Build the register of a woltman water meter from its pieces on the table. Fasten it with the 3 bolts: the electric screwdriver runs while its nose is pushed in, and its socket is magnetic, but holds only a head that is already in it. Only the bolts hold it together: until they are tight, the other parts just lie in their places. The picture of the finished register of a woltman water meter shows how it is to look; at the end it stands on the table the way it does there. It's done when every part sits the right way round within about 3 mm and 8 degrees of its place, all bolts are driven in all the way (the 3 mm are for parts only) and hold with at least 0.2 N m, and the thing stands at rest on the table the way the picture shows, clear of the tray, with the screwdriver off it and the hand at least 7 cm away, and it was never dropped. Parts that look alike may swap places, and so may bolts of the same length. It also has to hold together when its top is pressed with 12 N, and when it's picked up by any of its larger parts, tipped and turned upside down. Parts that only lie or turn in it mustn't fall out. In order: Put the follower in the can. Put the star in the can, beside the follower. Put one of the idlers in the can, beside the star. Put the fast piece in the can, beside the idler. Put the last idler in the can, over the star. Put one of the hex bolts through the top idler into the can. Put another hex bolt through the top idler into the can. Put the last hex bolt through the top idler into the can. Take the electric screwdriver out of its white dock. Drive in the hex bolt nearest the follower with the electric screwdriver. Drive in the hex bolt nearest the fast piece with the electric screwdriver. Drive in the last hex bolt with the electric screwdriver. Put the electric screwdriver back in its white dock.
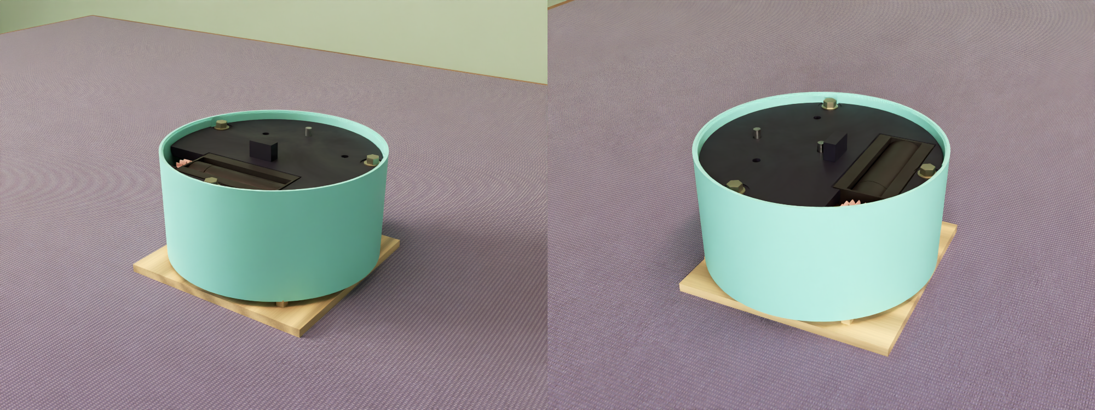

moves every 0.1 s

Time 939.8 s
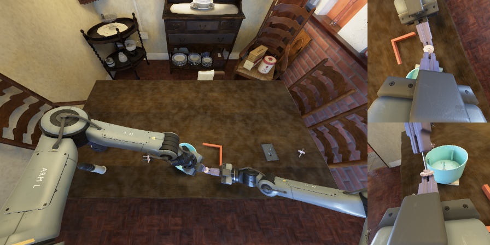C562 R529682271406531517518500598004e634597236 L523668272552585490445524420004e419578286 E500562

hold
hold
hold
hold
hold
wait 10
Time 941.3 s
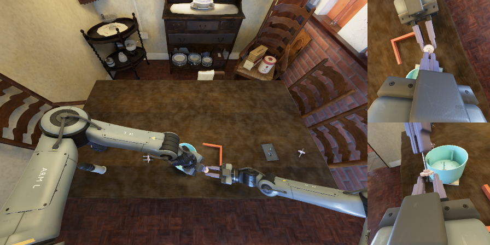C562 R529682271406531517518500598024e634597236 L523668272552585490445524420004e419578286 E500562

R503499500 L498499500
R506498499 L495498501
R509497498 L491497504501501501500
R510497498 L486498508502503502500
R510497498 L480500514504508505500
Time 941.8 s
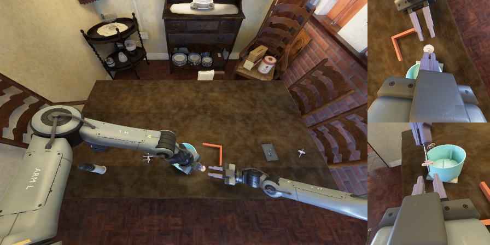C562 R533680271407531517518500598024e635595234 L518667275549586490442525423004e416576286 E500562

R508497498 L475502520507514509500
R506498499 L472506526509520512500
R502499500 L470511530511526515500e524472505
L472511530510527516500
L475509529508524515500
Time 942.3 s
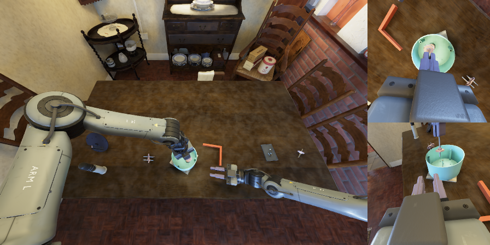C562 R535681270406531517518500598024e636594233 L503673290522597491410516459004e424564288 E500562

L480507522506518512500
L486504515504513508500
L493503508502507504500
L498501503
L499500501500501501500
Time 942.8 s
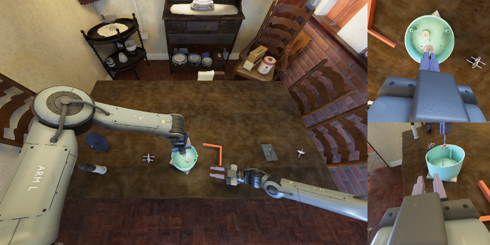C562 R535681270406531517518500598024e636594233 L497675296510599493403508475004e432561288 E500562

L500500500
hold
hold
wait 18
L500501500
L500506499
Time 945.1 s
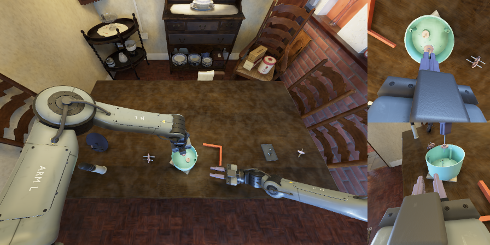C562 R535681270406531517518500598024e636594233 L497675296509599493403507476004e432561288 E500562

L500512499500500499500
L500518498
L500521498
L501522499
L500522500
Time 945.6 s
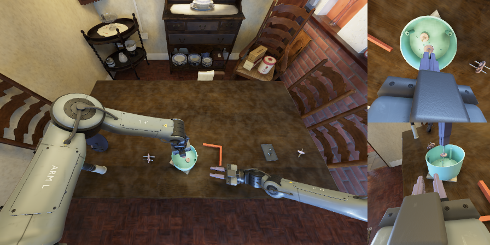C562 R535681270406531517518500598024e636594233 L497685295510599492403508476004e434568289 E500562

L500520500
L500518501
L499514500
L499509500
hold
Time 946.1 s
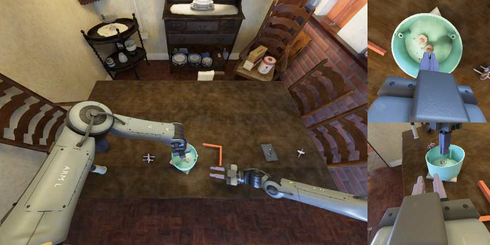C562 R535681270406531517518500598024e636594233 L497693295510599493403508476004e435574289 E500562

hold
hold
hold
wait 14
L501501500500501500500
hold
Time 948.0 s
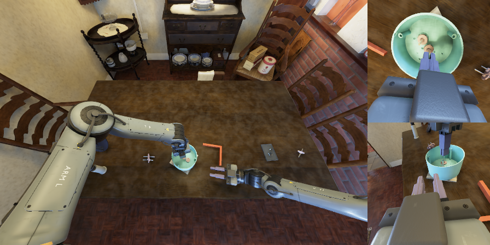C562 R535681270406531517518500598024e636594233 L497694295510599493403508477004e436575289 E500562

L501502500
L500503500501500500500
L501503500
L501503500e497508499
L500503500
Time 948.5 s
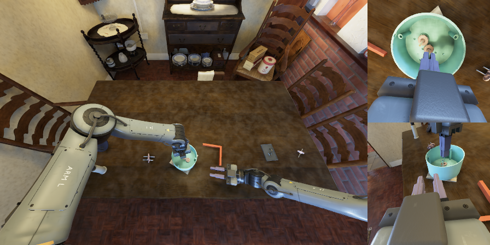C562 R535681270406531517518500598024e636594233 L498695295510599493403509477004e436577288 E500562

L499503500
L500503500
L500504499501500502500
L501504498502500503500
L502504498502500504500e508506499
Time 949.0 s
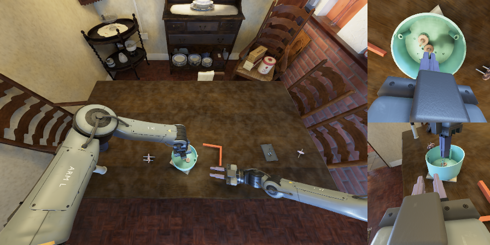C562 R535682270406531517518500598024e636595233 L498696295508600495403506477004e437578288 E500562

L502503497502500504500
L502503497503500504500e508509499
L502503497502500504500
L502504498501500503500
L501504498501500503500
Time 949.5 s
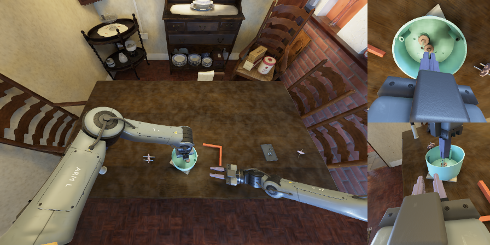C562 R535682270406531517518500598024e636595233 L499696295500600499403500477004e441580288 E500562

hold
hold
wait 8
L499503498
L499501498
L499499498
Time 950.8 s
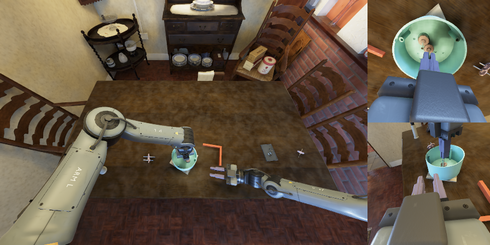C562 R535682270406531517518500598024e636595233 L499695295500600500403500477004e442580288 E500562

L499496499499500500500
L499496501499500498500
L498498502498500496500
L497499502497500495500
L498499502497500495500
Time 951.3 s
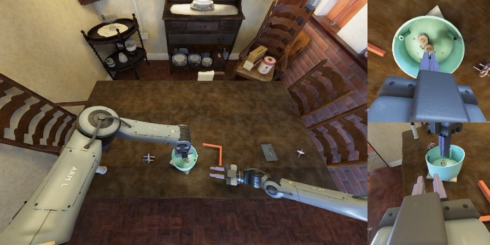C562 R535682270406531517518500598024e636594233 L498694295505600497403504477004e437579288 E500562

L498500501497500495500
L498500501498500496500
L498500501499500498500
L500500500
hold
